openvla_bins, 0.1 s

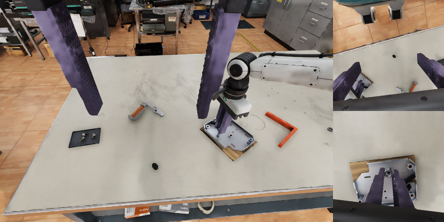R 205 65 616, 0 71 70, -31 -66 68, 18. L -24 -9 207, 0 71 70, -100 -3 3, 128. Base. Camera 1307, 0 -71 -70

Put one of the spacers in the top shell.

129 129 130 128 127 128 0 128 128 128 128 128 128 255 128 128 128
